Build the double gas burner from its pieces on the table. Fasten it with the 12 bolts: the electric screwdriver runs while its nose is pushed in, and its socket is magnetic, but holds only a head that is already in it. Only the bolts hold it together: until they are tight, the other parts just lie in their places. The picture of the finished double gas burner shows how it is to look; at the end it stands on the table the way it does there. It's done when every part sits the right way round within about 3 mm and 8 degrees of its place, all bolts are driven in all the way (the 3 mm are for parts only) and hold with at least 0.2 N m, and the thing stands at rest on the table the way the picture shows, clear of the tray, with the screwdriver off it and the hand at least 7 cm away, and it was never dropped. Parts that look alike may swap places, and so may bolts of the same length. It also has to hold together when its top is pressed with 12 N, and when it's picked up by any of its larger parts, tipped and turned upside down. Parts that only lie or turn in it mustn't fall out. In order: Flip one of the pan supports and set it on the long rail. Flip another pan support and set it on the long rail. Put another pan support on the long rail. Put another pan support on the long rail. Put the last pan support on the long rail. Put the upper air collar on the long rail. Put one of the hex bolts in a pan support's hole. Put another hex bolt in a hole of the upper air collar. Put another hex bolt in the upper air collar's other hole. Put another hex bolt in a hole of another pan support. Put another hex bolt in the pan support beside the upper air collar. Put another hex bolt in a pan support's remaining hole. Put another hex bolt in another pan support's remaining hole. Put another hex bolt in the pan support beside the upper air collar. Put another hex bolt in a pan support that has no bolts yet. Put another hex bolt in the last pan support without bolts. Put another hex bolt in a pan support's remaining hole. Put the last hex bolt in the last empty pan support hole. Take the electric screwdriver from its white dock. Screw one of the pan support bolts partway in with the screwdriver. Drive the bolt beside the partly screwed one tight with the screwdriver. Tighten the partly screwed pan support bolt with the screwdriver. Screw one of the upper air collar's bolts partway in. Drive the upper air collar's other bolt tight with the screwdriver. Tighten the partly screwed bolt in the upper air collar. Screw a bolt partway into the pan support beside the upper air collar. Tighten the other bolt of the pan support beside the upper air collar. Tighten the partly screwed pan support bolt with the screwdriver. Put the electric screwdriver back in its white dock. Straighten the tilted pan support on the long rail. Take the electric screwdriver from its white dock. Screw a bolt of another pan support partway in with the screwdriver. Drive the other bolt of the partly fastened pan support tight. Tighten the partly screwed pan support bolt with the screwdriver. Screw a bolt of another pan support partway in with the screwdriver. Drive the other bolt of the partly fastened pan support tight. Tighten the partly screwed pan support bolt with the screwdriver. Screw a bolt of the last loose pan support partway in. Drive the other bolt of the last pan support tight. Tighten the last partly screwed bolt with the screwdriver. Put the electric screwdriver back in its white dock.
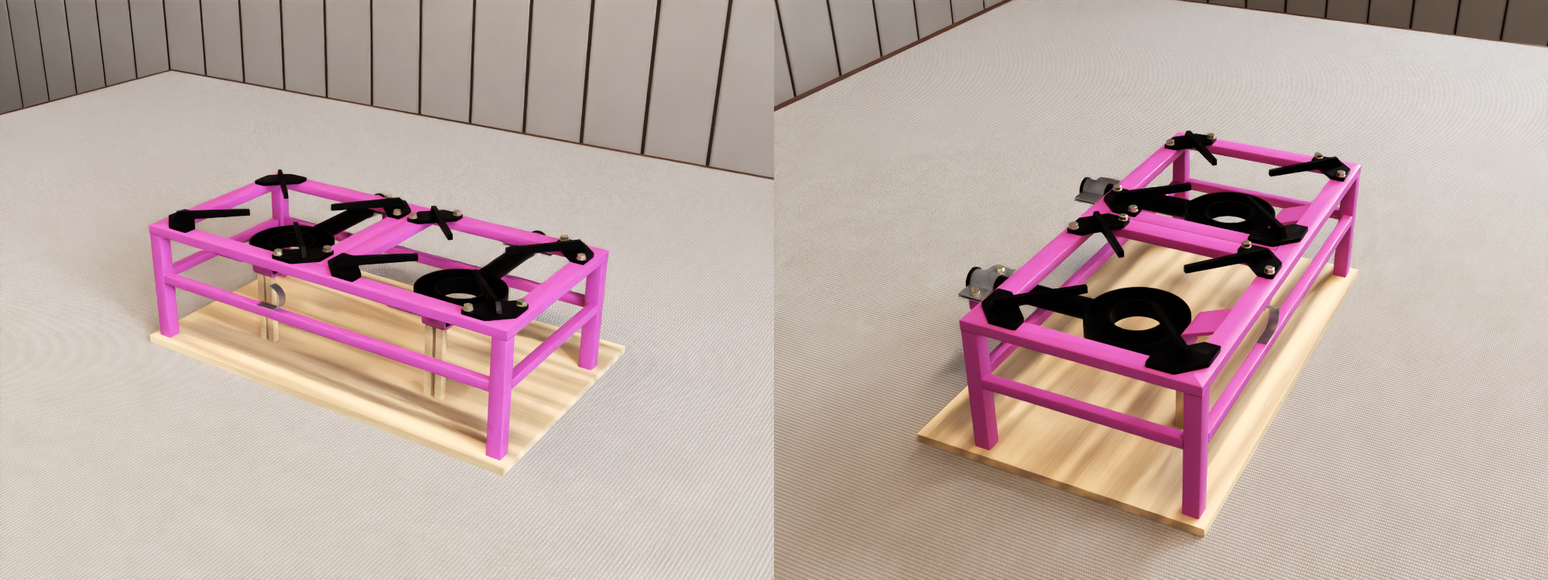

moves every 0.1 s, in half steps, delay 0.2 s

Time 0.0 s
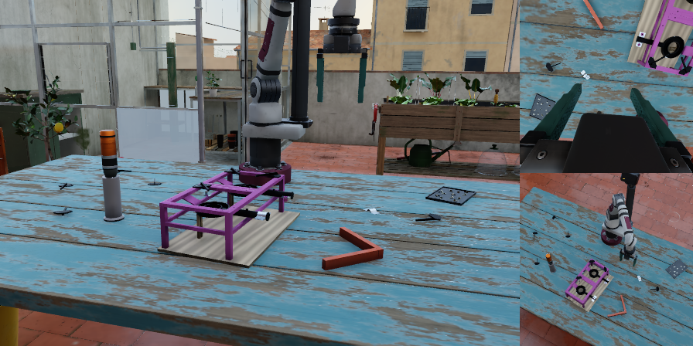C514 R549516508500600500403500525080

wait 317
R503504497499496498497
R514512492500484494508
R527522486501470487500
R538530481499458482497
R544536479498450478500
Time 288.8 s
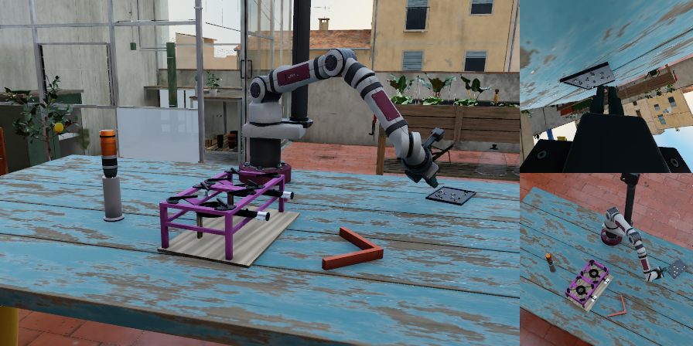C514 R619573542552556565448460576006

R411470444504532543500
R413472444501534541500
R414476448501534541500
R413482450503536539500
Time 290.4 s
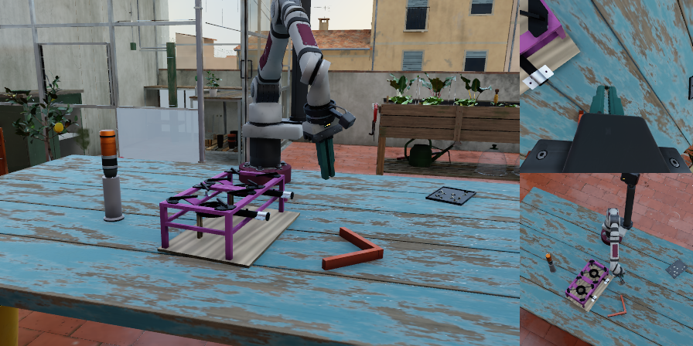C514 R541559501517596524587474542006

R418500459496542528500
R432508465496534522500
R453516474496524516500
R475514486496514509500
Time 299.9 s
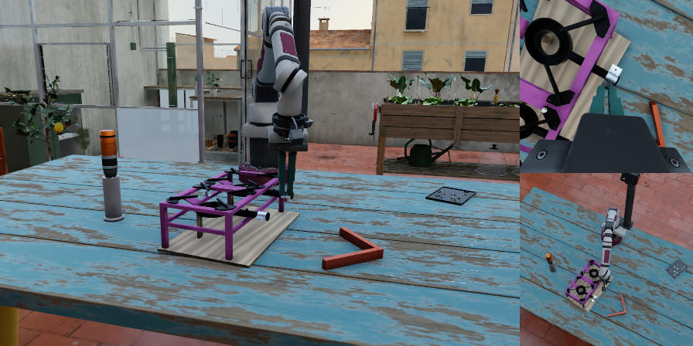C514 R517565487499598518600500504006

R500504500
hold
hold
hold
hold
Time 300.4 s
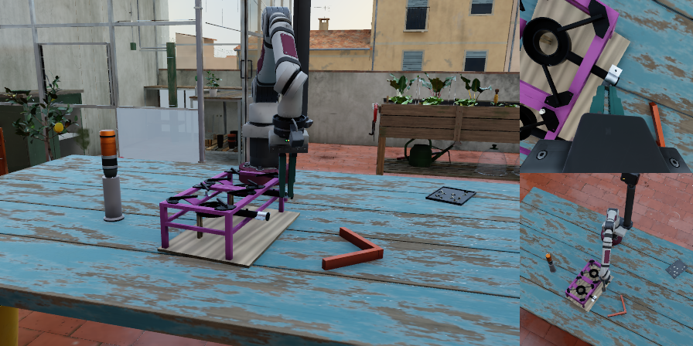C514 R517566487500598518600500504006

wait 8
R500502500
R499506498
hold
hold
hold
hold
R500500500500500500514
R500500500500500500504
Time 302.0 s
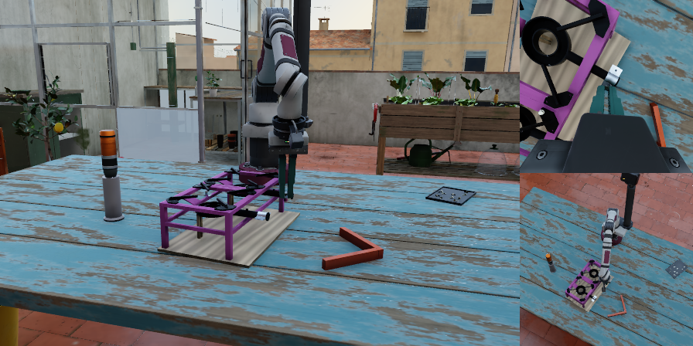C514 R517567487500598518600500504006

hold
hold
hold
hold
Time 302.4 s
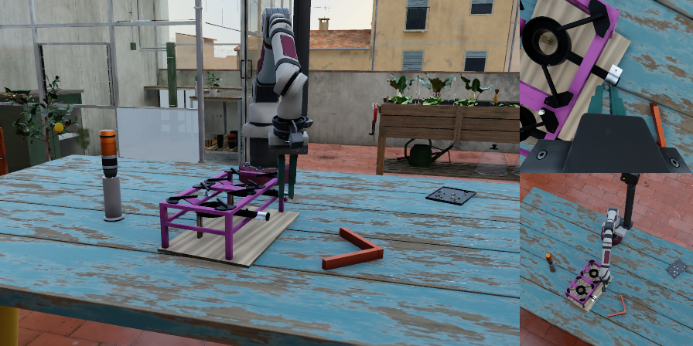C514 R517567487500598518600500504010

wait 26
R502494499
R506476500500496500500
R518462505500492500504
R551474517504480499500
R583494528506466498500
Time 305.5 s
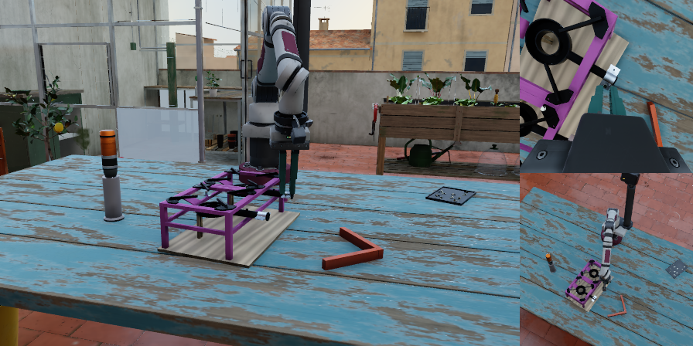C514 R519563487499598518600500506010

R597514535508460498500
R600522536508460498500
R598522536505460496500
R595518539505460495500
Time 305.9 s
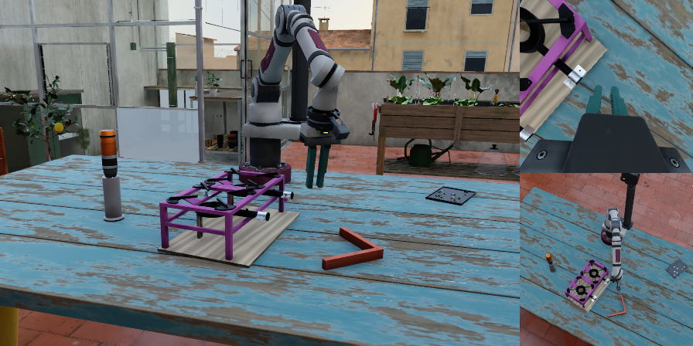C514 R536563493495597522595499531014

R593514540503460495500
R594514538500460494500
R594516538500460492500
R596516539500460492500
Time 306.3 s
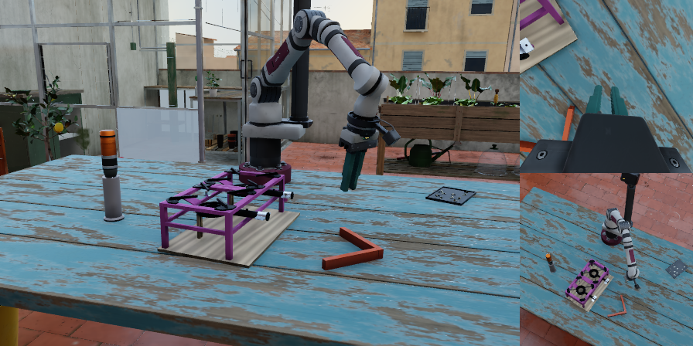C514 R557567501490597521581496558014

R599514540499460490500
R602512544497460490500
R603508546495458489500
R601508548497458488500
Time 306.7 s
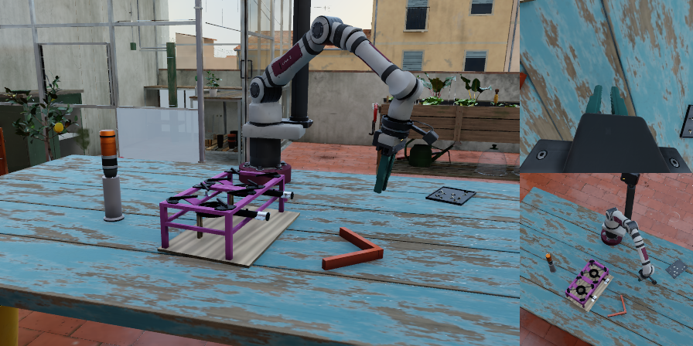C514 R579570510489598517560493580014

R596512552497460488500
R592514551495460489500
R592512553492458488500
R593510557492458488500
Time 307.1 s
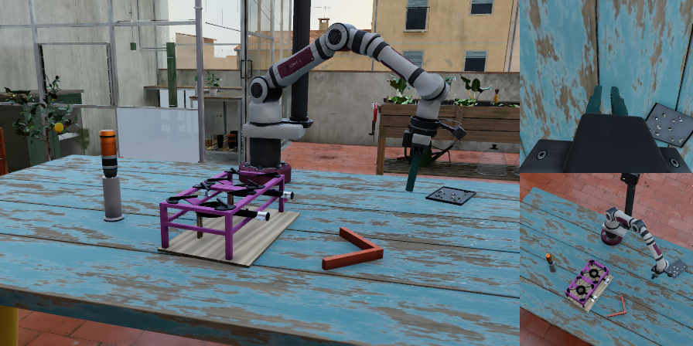C514 R600572521491599510531493595014

R594508558492458488500
R592504559492458486500
R588506560489456484500
R582506562487456485500
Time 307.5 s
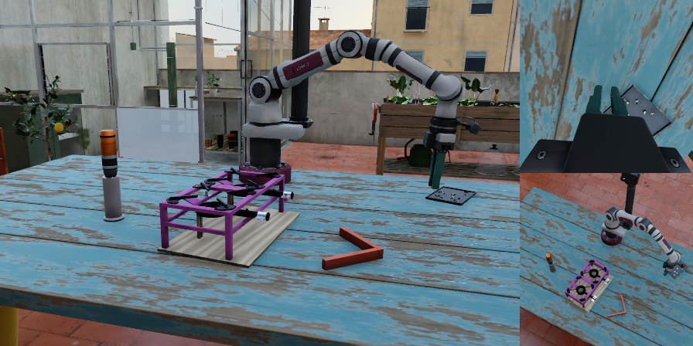C514 R620573533496600502499498600014

R580506560487456485500
R577506557488460487500
R561512545490470488500
R540516532493478490500
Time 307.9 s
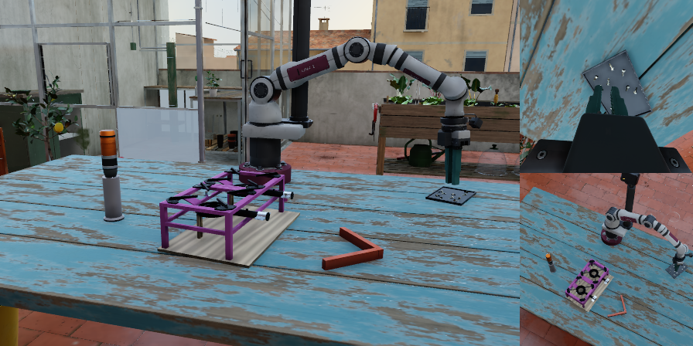C514 R638574546507600493467509594014

R521510517
R508504506
hold
hold
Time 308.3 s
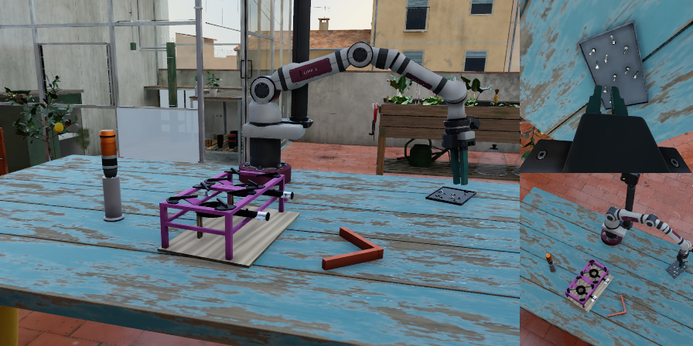C514 R645577552513599490456515588014

hold
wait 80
R502502499
R511508503
R523516506
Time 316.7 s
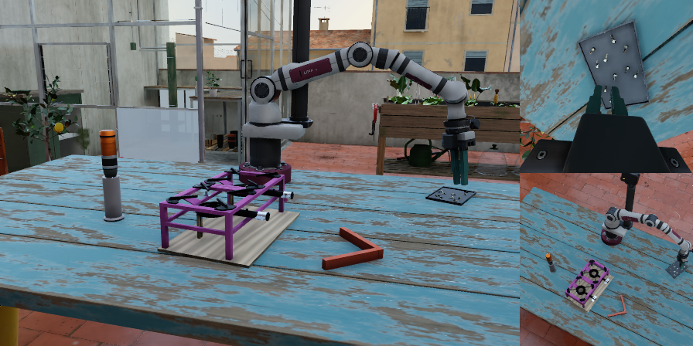C514 R645577552513599490456515589014

R524518505500502500500
R518514503
R513514501500502500500
R509516502
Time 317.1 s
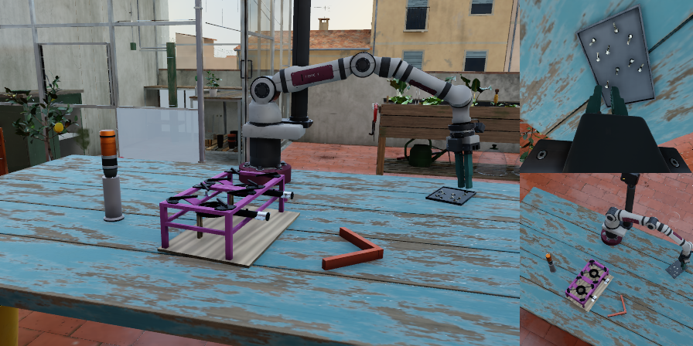C514 R650580553512599490457515589014

R505518503
R502518501
R502510499
R502504499
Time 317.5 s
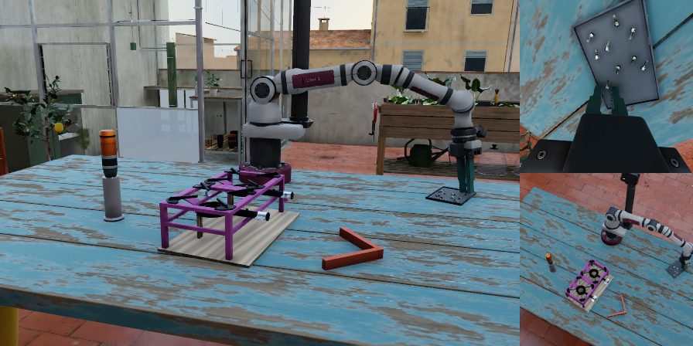C514 R651583554512599490457514589014

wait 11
R500502500
R500504500500500500486
hold
hold
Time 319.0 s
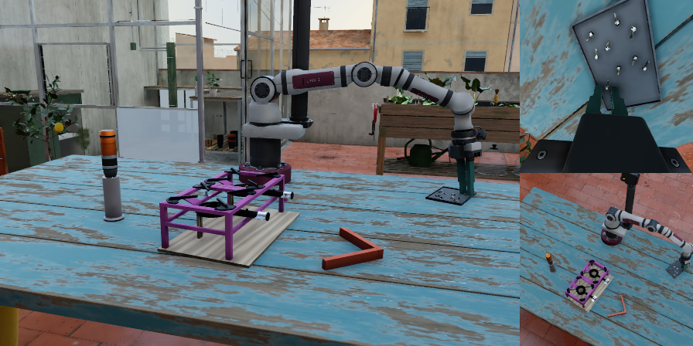C514 R651585554512599490457515589014

hold
hold
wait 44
R496492499499498502500
R489470497500494506500
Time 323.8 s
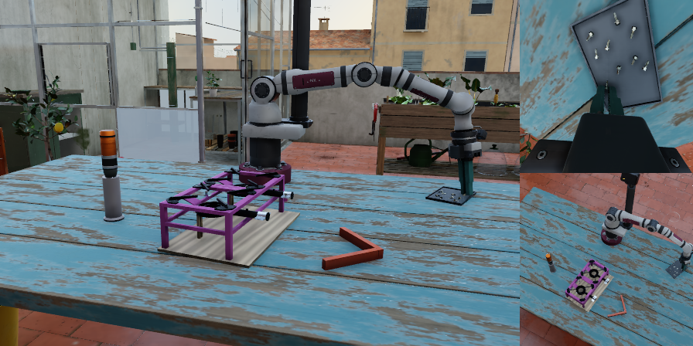C514 R651585554512599490457515589006

R467460493500484515500
R435470483499468527500
R413486481502458537500
R408494483505456540500
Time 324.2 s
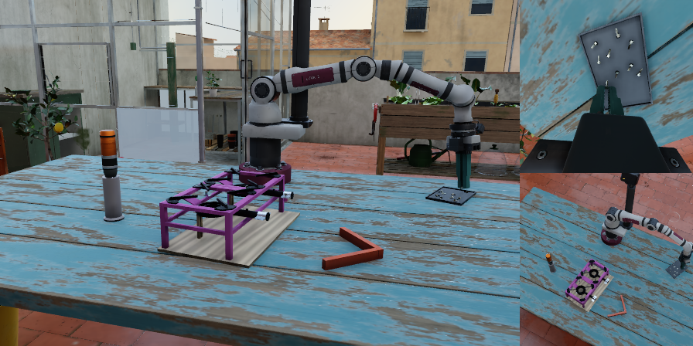C514 R646579552506599490448512585006

R406496483506454542500
R406496483508454541500
R404496486510454543500
R405494488512454542500
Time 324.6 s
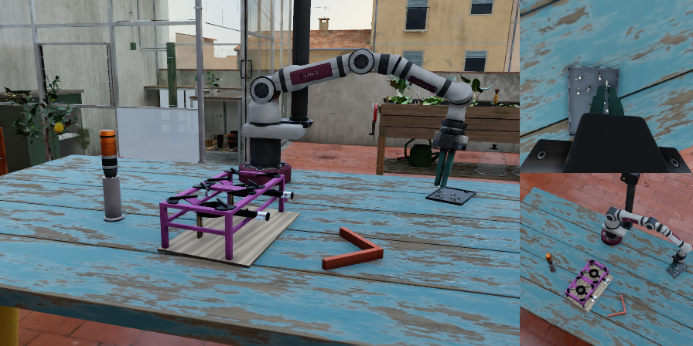C514 R627577548481598491422491562006

R406492483512454540500
R408492478512454540500
R412492475512456542500
R415492472514456542500
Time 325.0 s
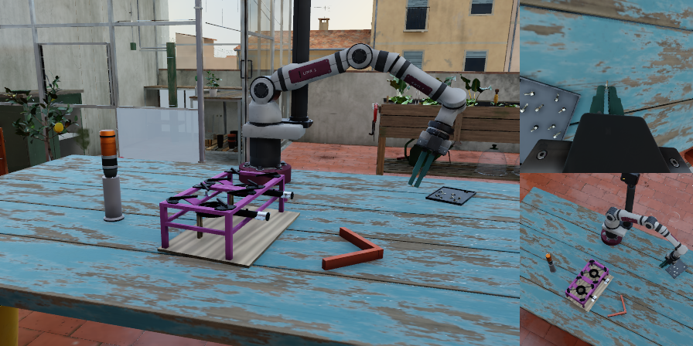C514 R607576545458590488412463530006

R416490468514456542500
R420486467514454542500
R424484468516456541500
R428484467516458541500
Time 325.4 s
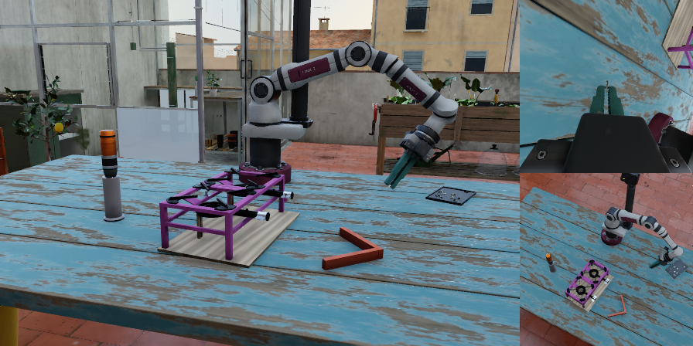C514 R588574539438576479423437496006

R430482466518458541500
R430480466518458543500
R430480466519458544500
R432482465519460544500
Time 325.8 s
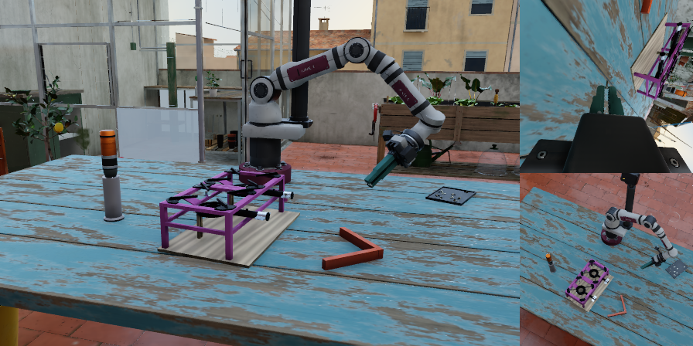C514 R572571532427560466450420465006

R436484464517462545500
R437486462517462545500
R439488461517462545500
R441490463517462545500
